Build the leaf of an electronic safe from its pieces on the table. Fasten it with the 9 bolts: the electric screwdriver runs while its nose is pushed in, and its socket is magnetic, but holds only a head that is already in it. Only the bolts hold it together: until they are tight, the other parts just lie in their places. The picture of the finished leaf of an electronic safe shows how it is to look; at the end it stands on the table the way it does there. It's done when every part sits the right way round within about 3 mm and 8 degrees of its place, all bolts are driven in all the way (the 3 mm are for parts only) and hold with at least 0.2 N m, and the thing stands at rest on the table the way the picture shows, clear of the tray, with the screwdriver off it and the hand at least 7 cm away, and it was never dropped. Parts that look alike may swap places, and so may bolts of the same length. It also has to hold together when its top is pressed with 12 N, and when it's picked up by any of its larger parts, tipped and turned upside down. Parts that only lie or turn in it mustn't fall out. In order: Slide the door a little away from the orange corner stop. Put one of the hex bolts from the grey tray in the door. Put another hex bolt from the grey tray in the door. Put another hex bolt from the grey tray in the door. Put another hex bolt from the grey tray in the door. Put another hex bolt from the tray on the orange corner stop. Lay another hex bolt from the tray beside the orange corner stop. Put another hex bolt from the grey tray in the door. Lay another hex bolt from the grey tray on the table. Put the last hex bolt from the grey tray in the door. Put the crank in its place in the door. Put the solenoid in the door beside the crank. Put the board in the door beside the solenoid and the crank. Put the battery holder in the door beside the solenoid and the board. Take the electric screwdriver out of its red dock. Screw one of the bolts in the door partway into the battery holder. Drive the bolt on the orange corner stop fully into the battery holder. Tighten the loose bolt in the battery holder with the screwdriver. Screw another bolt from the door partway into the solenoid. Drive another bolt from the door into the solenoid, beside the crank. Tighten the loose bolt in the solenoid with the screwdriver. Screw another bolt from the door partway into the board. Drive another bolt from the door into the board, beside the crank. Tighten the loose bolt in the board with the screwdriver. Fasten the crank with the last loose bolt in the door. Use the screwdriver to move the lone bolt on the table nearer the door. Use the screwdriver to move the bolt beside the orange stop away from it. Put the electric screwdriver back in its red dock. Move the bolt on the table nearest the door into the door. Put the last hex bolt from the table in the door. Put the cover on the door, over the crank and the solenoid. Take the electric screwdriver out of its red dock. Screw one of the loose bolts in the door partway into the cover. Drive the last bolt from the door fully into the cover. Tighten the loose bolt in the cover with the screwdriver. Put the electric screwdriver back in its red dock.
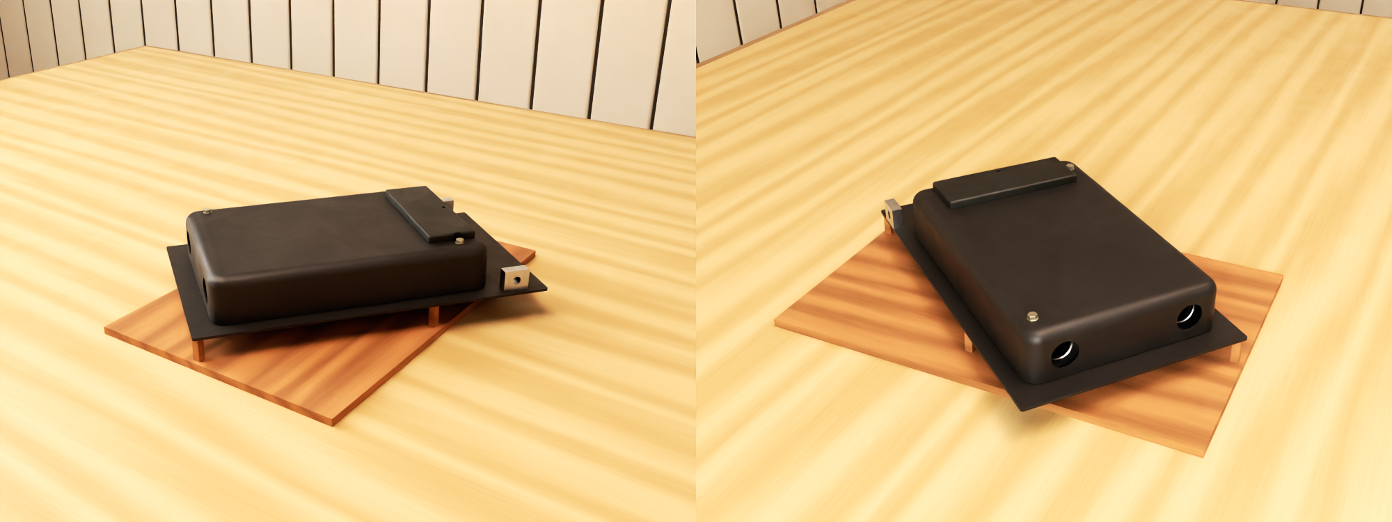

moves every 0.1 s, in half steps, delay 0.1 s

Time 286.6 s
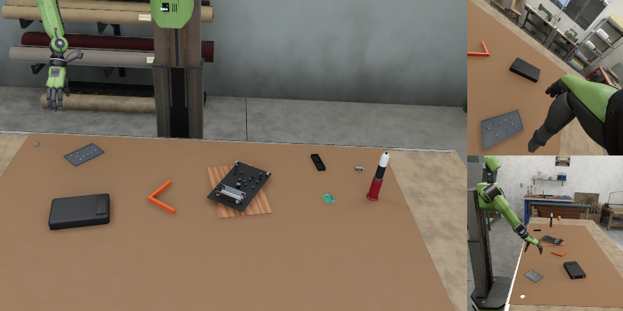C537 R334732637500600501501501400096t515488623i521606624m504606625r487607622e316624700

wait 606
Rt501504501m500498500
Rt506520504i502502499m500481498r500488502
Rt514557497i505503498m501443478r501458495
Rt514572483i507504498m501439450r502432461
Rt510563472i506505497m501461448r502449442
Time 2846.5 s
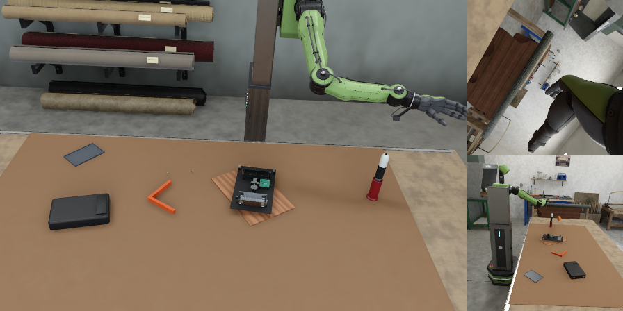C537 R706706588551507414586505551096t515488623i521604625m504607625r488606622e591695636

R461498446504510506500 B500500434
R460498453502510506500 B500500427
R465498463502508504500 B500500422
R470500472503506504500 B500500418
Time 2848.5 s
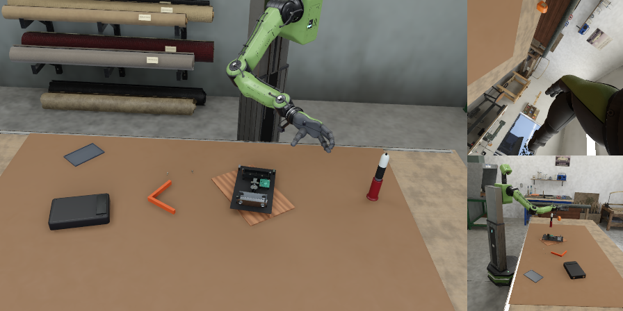C537 R572707540486506401599503486096t515488623i521604625m504607625r488606622e513698650

hold
hold
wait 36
Rm500497500
Ri498502499m500481498r500487501
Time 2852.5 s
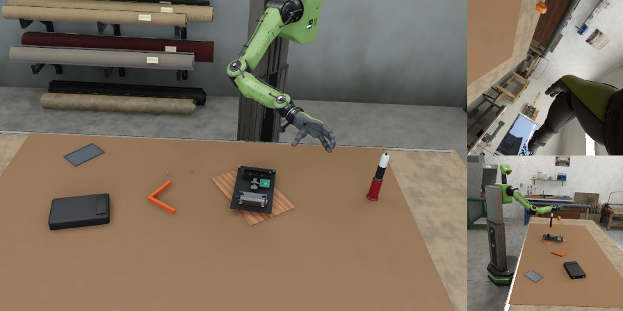C537 R573707540486506401599503487096t515488623i521604625m504607625r488606622e513699650

Ri496502499m500453484r500460494
Ri495502499m501445460r502439468
Rm502462455r502451450
Rm502486468r503478457
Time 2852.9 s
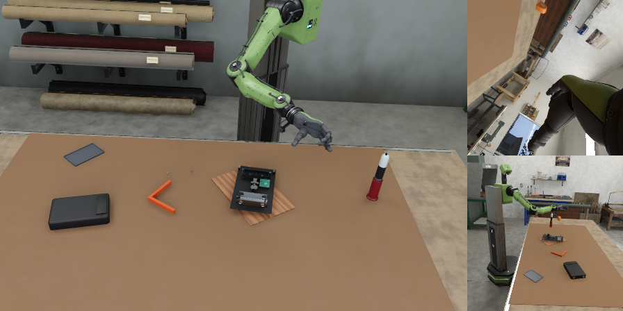C537 R573707540486506401599503487078t515488623i517604624m505558606r487562613e513699650

hold
Rr500499493
Rr500501495
Rt500501500i500498500
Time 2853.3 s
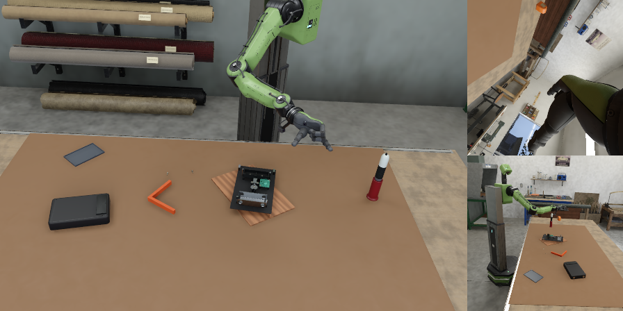C537 R573707540486506401599503487072t515488623i515605624m507544575r490539570e513699650

R492516503508502497500t500510501i500490501r500501498
R482538509517508492500t500513501i500487501
R470560513524512489500t500513499i500485494
R463570518529514485500t500512493i500486487
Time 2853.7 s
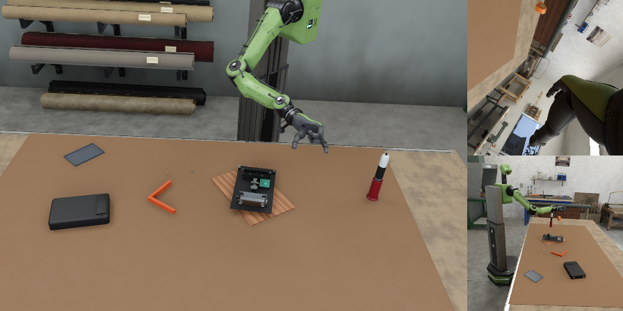C537 R571711541484511402599501485058t515497624i515595625m507544574r490541566e512699651

R457576523531516484500t500513486i501488484
R453574528531518484500t500511485i501490489
R451570532531522484500t501511489i501490495
R450568533531522484500t501511495i501491499
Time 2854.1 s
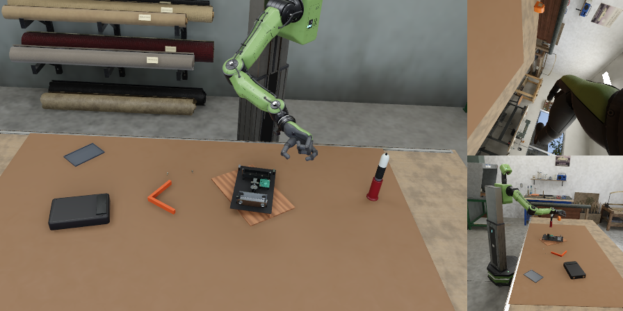C537 R563726546476533409596495473031t516514611i516577609m507544574r490541566e507698654

R448566534528524484500t501510498i501488500
R447564536526526485500t501509499i501490500
R448562537525528483500t501506500i501495500
R446560538523528485500t501504500i501497500
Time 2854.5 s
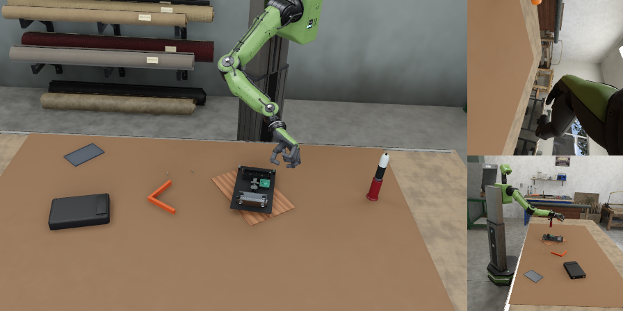C537 R552741553467554423589492456012t517526606i518563608m507544574r490541566e502696656

R445556540522528486500t500502500
R444556542521530484500t500502498i501492497m500500498r500500499
R443554544519532485500t501511494i502486492m500500497r500500497
R440552546517534487500t502516491i503483489m500500497
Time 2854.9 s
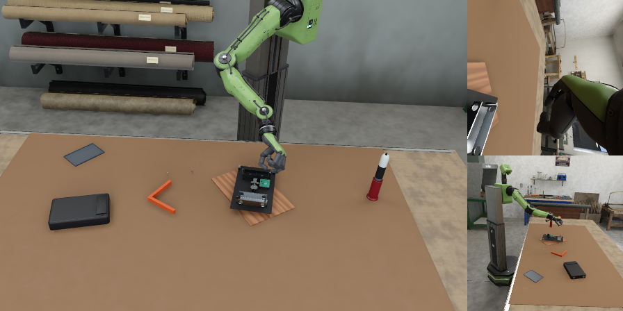C537 R539755563459571442575490435003t517532605i519556606m507544573r490541565e497694660

R438546547515534486500t500496502i499507503m499500500r500499500
R438542547513536487500t499496503m499500502r500500503
R438538547512536489500t499496503m500500502
R438538547509536488500t500500502m500500502
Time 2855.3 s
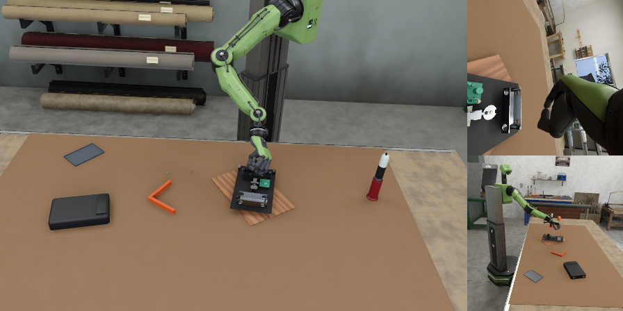C537 R527764571455579459559491420001t518534605i519557606m506544572r490540565e494691662

R436534549507538490500
R436532549504538489500t500500501
R435526547503538490500
R432522547500538490500
